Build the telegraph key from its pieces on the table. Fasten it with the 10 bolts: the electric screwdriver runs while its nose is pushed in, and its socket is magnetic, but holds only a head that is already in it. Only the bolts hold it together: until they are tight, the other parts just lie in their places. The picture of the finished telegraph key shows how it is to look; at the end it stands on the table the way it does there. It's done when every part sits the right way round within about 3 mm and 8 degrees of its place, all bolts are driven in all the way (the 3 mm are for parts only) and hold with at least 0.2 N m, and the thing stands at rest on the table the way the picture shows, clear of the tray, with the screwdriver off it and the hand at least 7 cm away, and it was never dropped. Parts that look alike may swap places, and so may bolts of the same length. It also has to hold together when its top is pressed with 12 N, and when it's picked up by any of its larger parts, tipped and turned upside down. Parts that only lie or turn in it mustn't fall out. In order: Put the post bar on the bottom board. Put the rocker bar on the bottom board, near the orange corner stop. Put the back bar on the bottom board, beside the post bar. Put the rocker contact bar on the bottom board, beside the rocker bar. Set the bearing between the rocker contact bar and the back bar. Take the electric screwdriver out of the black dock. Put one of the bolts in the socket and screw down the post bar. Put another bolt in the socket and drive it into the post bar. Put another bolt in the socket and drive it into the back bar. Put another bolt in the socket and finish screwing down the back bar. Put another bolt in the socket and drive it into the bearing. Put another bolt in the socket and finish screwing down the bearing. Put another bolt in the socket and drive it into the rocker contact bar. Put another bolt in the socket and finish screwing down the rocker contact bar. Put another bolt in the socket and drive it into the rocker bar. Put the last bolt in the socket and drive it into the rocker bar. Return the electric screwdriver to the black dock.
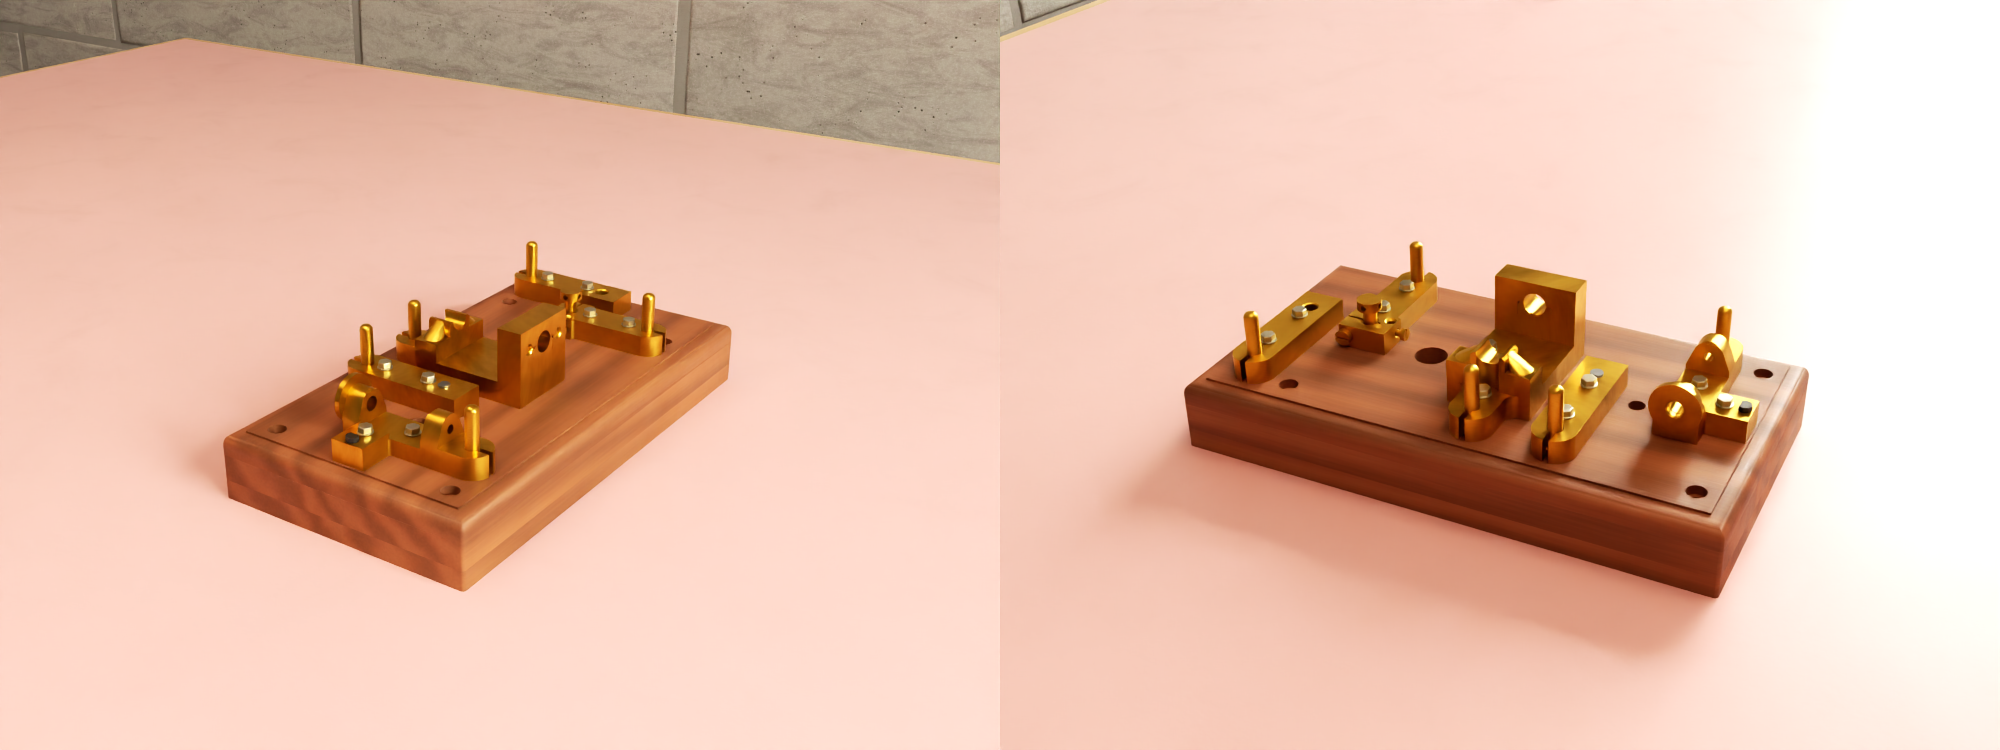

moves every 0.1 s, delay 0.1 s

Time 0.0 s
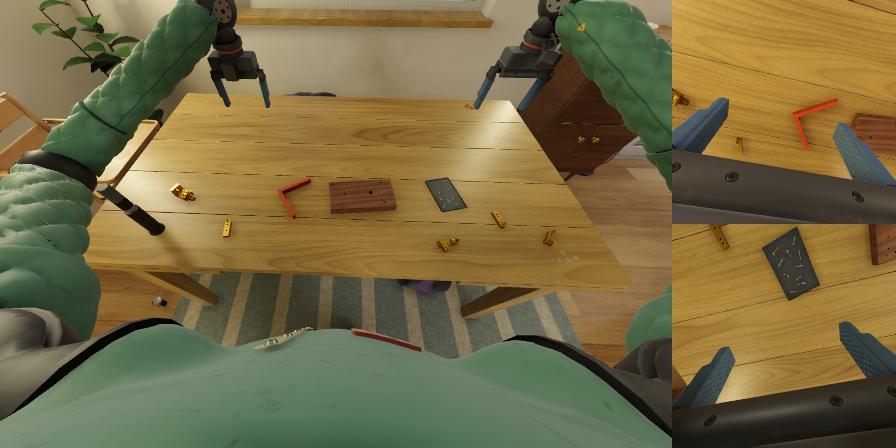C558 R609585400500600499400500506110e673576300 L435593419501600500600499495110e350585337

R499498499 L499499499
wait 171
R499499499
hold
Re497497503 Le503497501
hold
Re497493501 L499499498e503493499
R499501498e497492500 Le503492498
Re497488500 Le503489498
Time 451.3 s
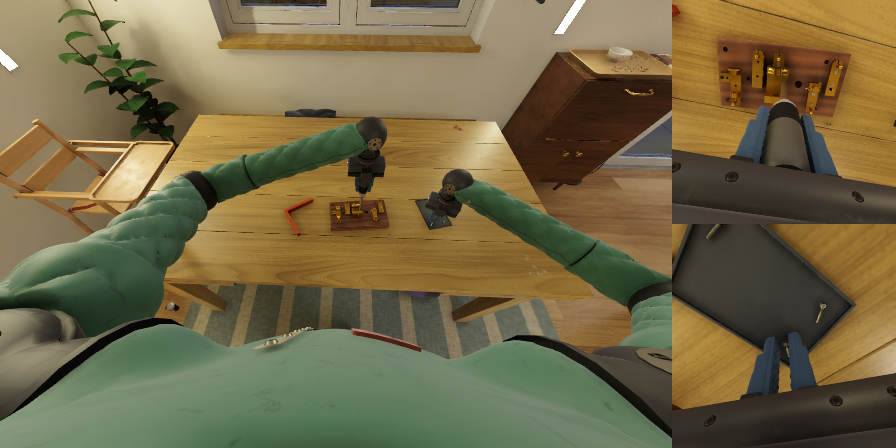C558 R597687374500600499588500452012e668616272 L523647383501600500600499495031e402615353

R500503500 L499502499
R499502499
R499501499
R499498499
hold
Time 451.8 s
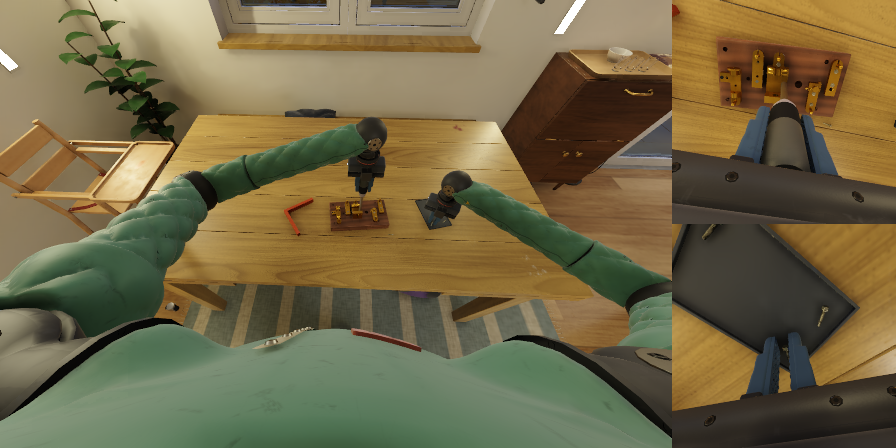C558 R597688375500600500588499452012e667617272 L523647383501600500600499495031e402615353

hold
hold
hold
hold
R499498499500500500488
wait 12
R501498501
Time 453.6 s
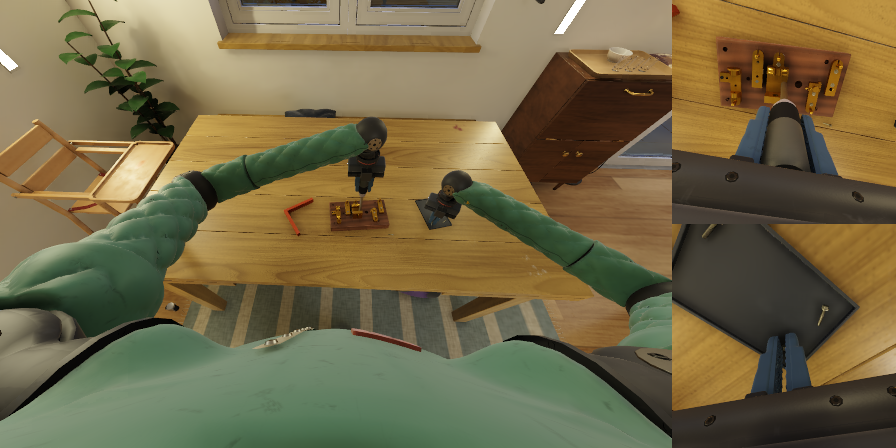C558 R597688375500600499588500452006e667617272 L523647383501600500600499495031e402615353

R505497505
R508497507
R505498505
R501499501501500500514
R499499499501500500505
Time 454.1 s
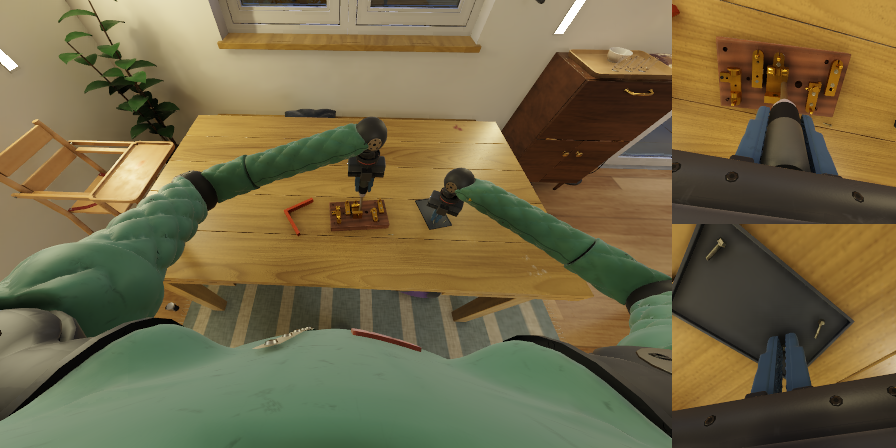C558 R600688377500600500588500452006e667616273 L523647383501600500600499495031e402615353

R499499499500500500500
hold
hold
hold
R499498498
R497498495
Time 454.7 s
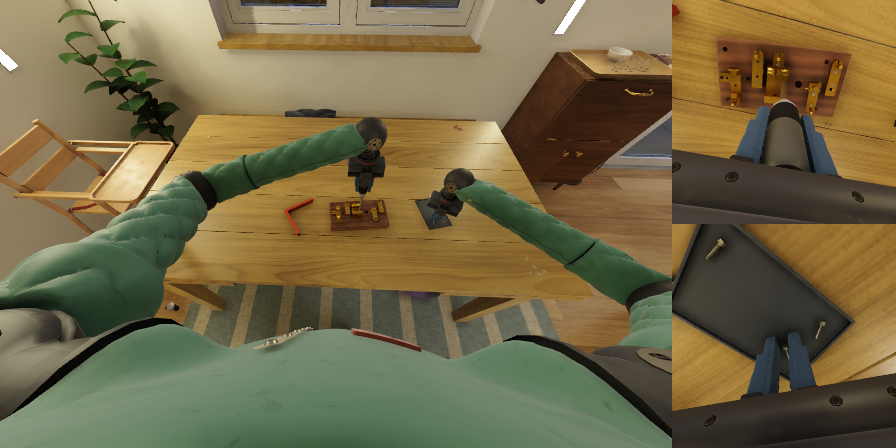C558 R599688377500600500588500452011e667616273 L523647383501600500600499495031e402615353

R496498492
R495498490
R495498491 L499502499
R496499495
R499500499
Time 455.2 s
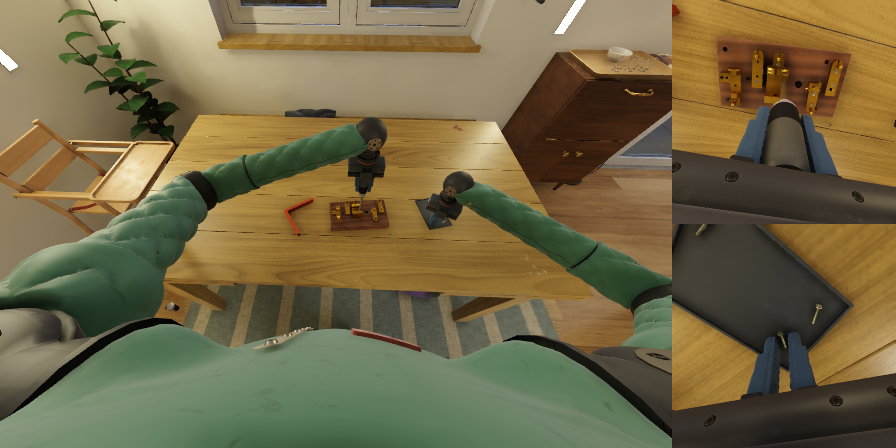C558 R597688373500600500588500452011e668616271 L523647383501600500600499495031e402615353

hold
hold
R499498499500500500489
hold
hold
hold
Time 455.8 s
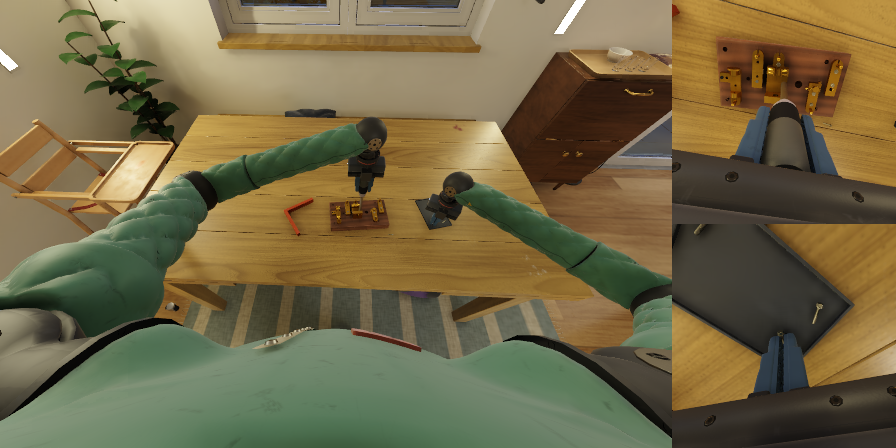C558 R598688373500600500588500452001e668616271 L523648383501600500600499495031e402615353

hold
hold
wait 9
R499495499 L499500499
R498489499 L499496499e501492505
R497483498502496500500 L499493499e499485509
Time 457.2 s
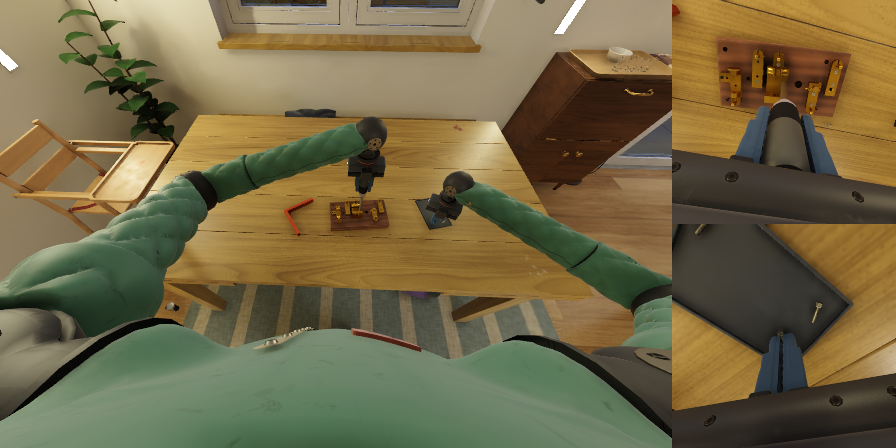C558 R597686373500600500588500452002e668616271 L523646383501600500600499495031e402614354

R496478497503489499500 L499490499e499483509
R492478495507478498500 L499481498
R487480494511467497500 L499470498501500499500e500480510
R483482492513461498500 L504469488500500488500e487489502
R481482492514459500500 L511472475499500474500
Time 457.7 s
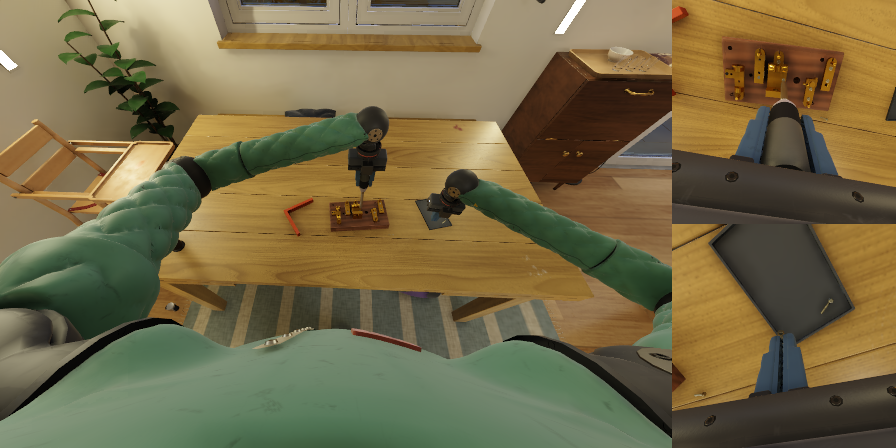C558 R592676371500599515600501496002e673608268 L524637381508600500600492495031e398605357

R480482492514458503500 L515478465498500463500
R480484491513458505500 L517481462498499459500
R479485491513458507500 L518487466499499462500
R478487490512457509500 L520494473499500470500
R478489489509459511500 L518501483499500481490
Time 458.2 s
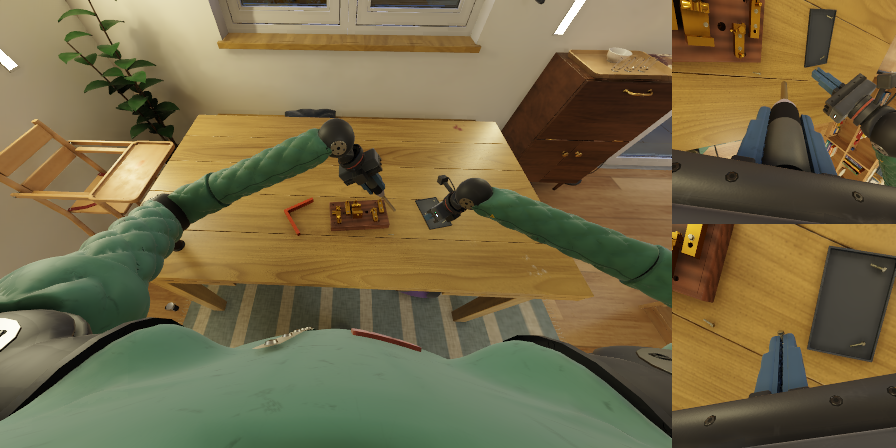C558 R582668368472592529572500569002e682597261 L534628365566575498575434496031e383627336

R479491489507462512500 L513506493500500491490
R480491489506463512500 L508506498500500497490
R480491487504464513500 L503502499500500499490
R481490488502468511500
R484488492501480507500 L498498498
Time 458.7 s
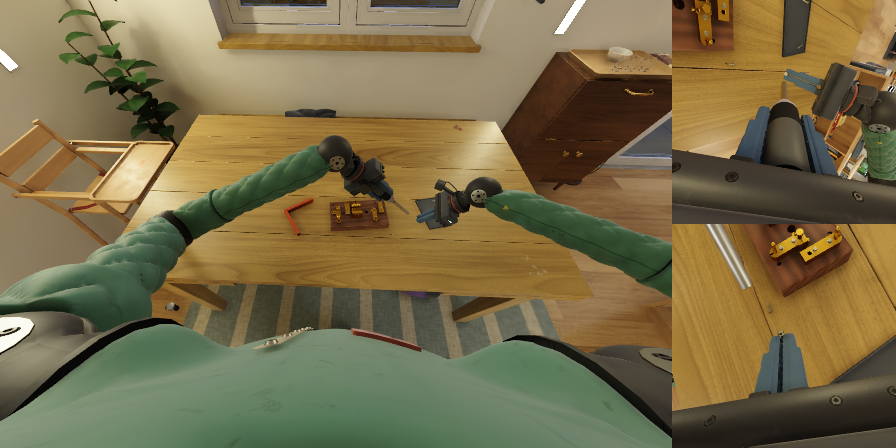C558 R570664362440580508513500599002e681595261 L538631363571570497570429497031e383632332

R489489497500492503500
R494493498500497501500
hold
hold
hold
hold
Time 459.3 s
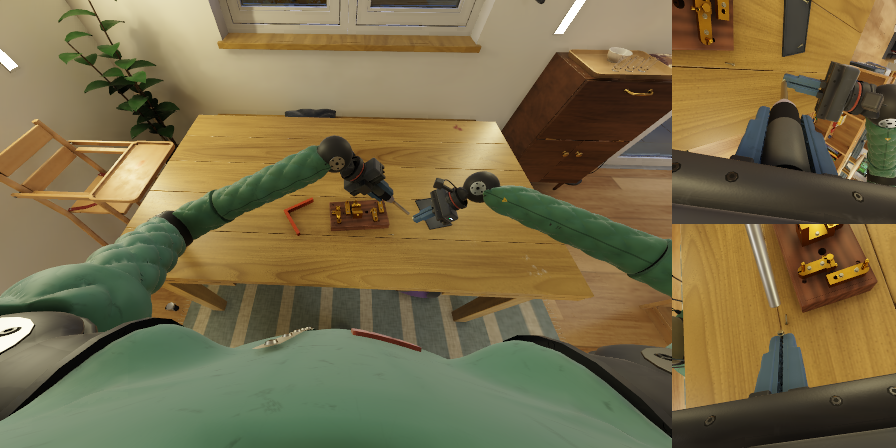C558 R568661362438578503505500600002e681596263 L538631363571570497570429497031e383632332

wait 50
L500499499
L501500498
L503502498
L505504498e506500502
L506505498
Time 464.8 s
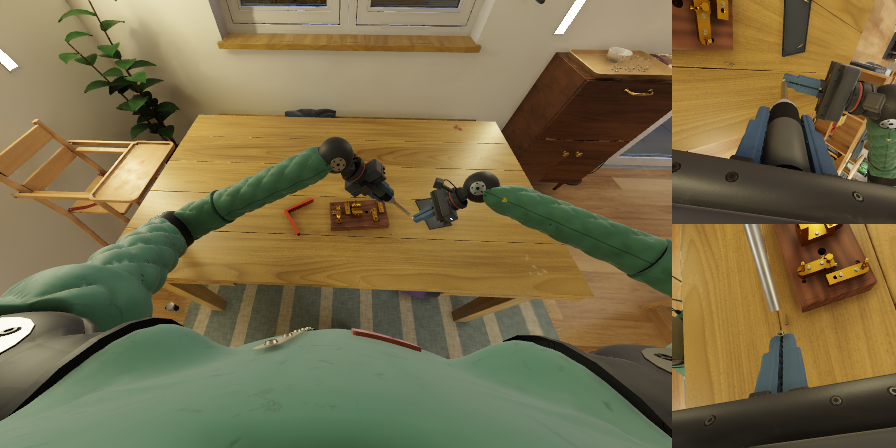C558 R568661362438578503505500600002e681595263 L539632362571570497570429497031e385632333

L506505498
L505504498
L503502499
L502502499
R499498499 L502502499
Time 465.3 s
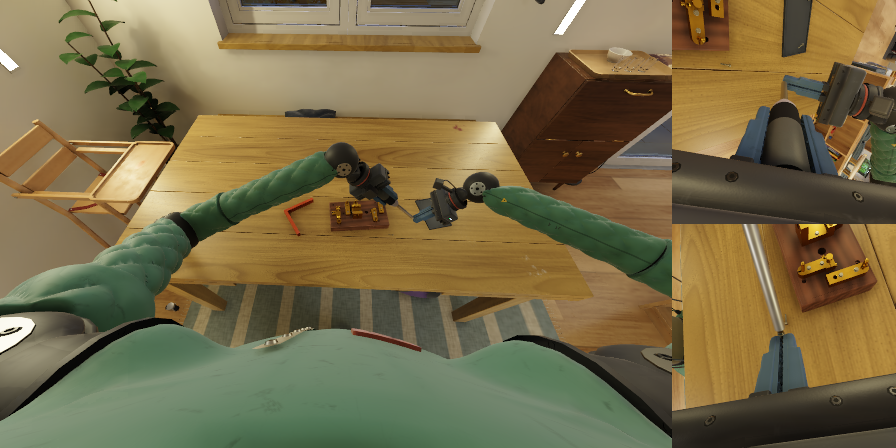C558 R568662362438578503505500600002e681596263 L542636362571570497570429497031e387634332

L502501499
L503502499
L503503499
L503504499
hold
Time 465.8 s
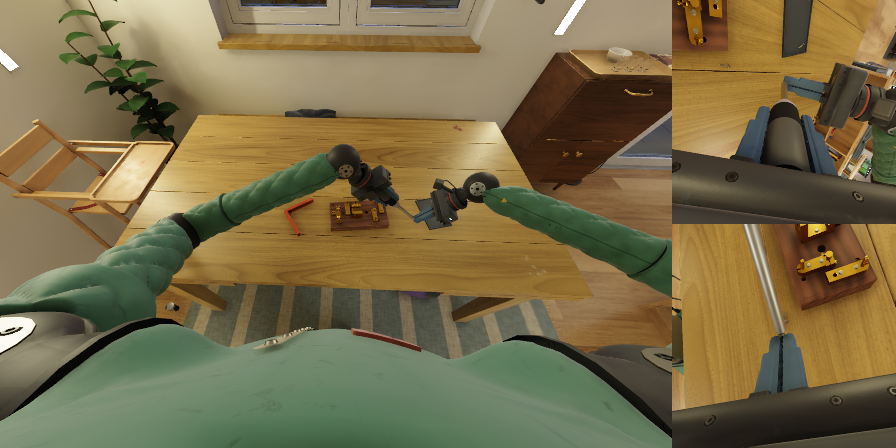C558 R568662362438579503505500600001e681596263 L544637362571570497570428497031e388635332

L502502498
L501501499
L500499499
L499499499
L499498499
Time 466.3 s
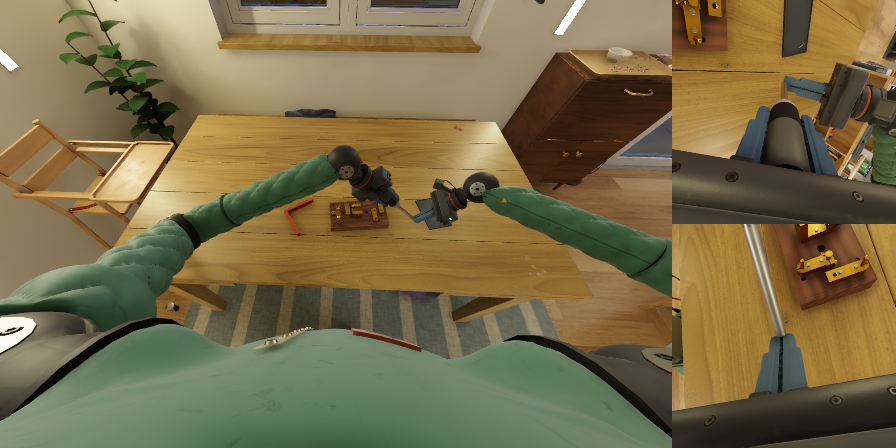C558 R568662362439579503506500600001e681596263 L544637362571570497570429497031e388635332

L499498499
hold
hold
hold
hold
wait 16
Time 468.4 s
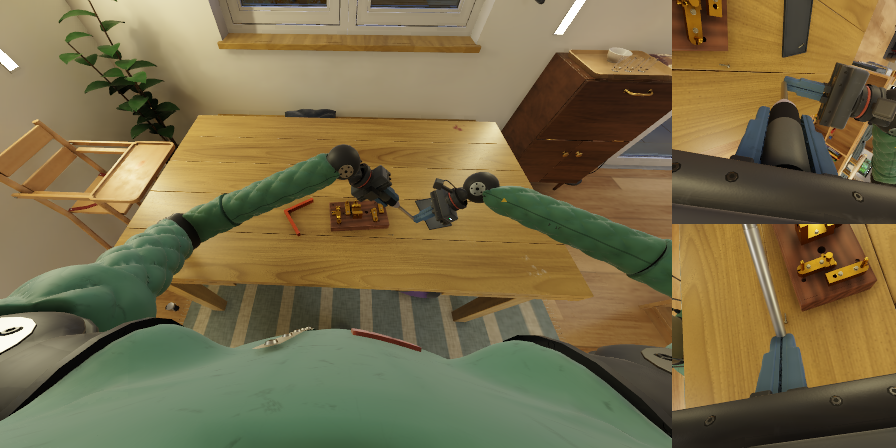C558 R568662362438579503506500600000e681596263 L543637362571570497570429497031e387635332

hold
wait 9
R498498499500500501514
R498498499500500501513 L499499499
L499498499
hold
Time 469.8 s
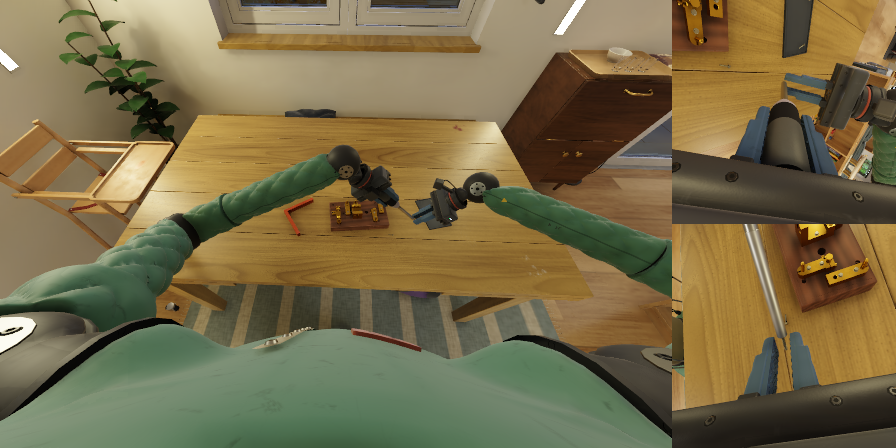C558 R568662362437578503506501600013e681596263 L544637362571570497570429497031e387635332

hold
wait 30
R500497499 L497497498
R503493499 L493493499
R508489500500502499500 L488490501500500502500
R515488504500511497500 L479488509500500509500
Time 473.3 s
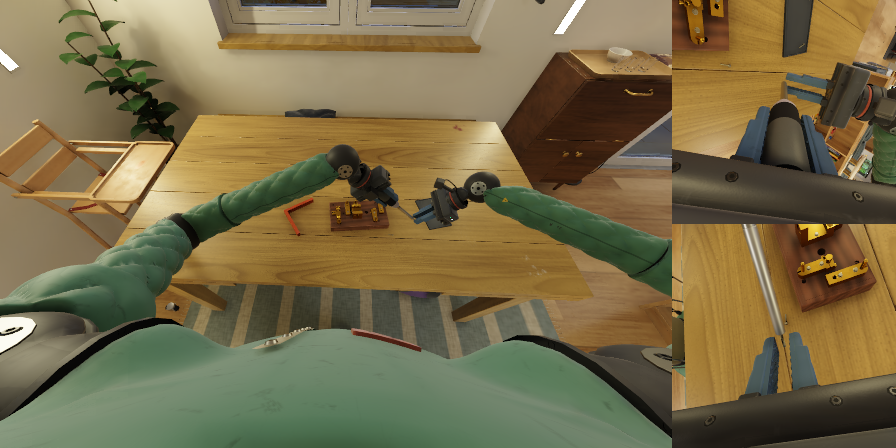C558 R570660362438578504507501600013e682594262 L541635362570571497571430497031e386633333

R520491507499521495505 L471490516501500516500
R520499509498530493500 L466494523501500523500
R518506509497534492504 L465499526501500527500
R517509509496536492500 L463498528501500529500
R517508508495537492500 L461497528501500529500
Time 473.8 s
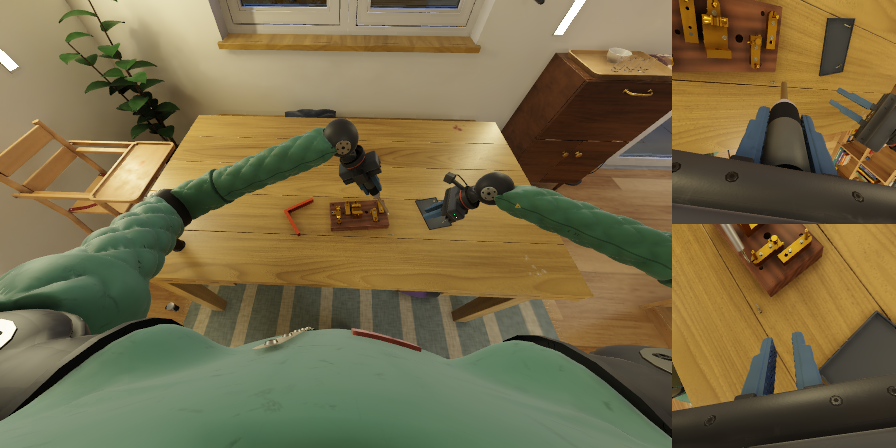C558 R581661366457586528557501582017e685588257 L524634375535594499593465496029e386614347

R519508508493540492500 L463498527501500528500
R520508507492542493500e491519512 L470503522501500523490
R520509507491544494503 L480508514501500515490e509483513
R520509506490544495500 L490511506500500508490
R519509504489543497504 L496509501
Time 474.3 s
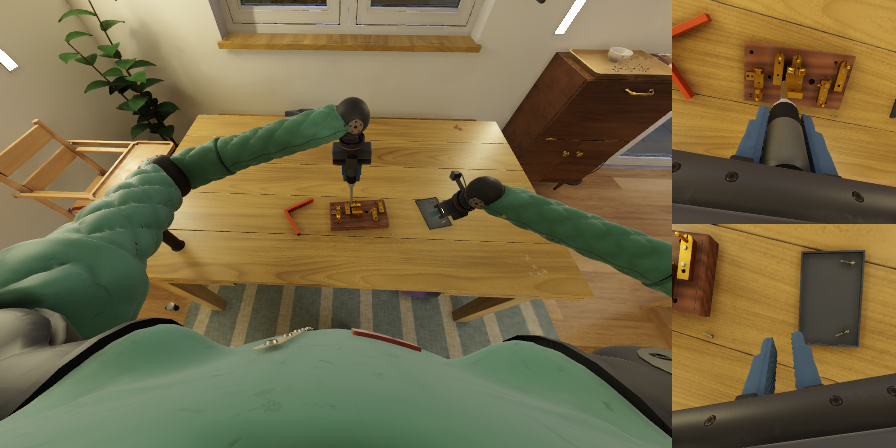C558 R592666370492594533598501519020e681597260 L511637385501600500600499495031e389602355

R518509503489543499500
R517509504489543501500 L499499499
R515509504489543503500
R515509503490544504504
R515509503491543506500
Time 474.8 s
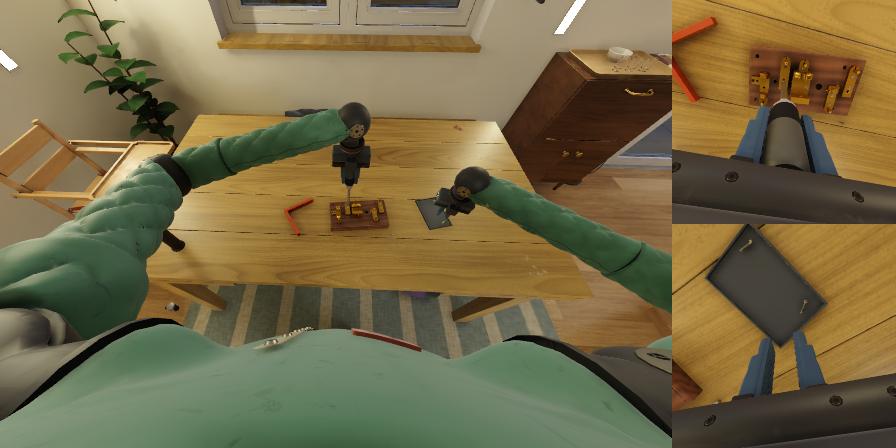C558 R602671372507599512581501441025e674608266 L511639385501600500600499495031e390603355

R514511503492541507500e490516506 L499498499
R512515503494536507500
R508517503497526505500
R503516501498513502500
R500510500
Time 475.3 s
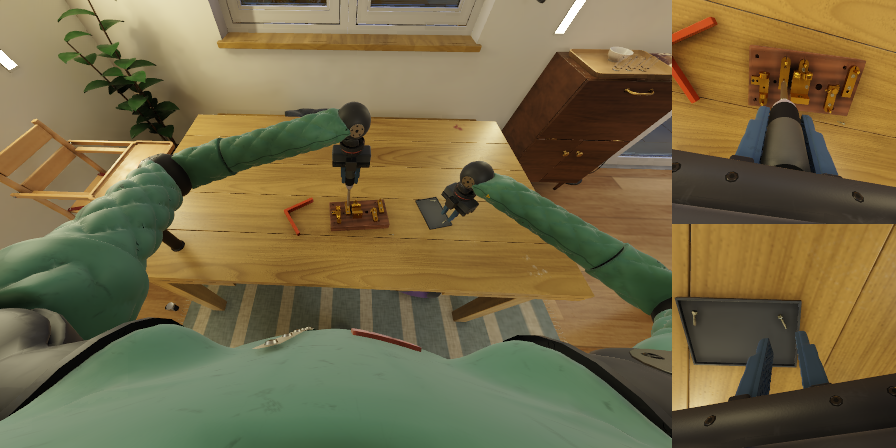C558 R607679373500600500538500408025e671614265 L511639385501600500600499495031e389603355

R499504500
hold
hold
hold
hold
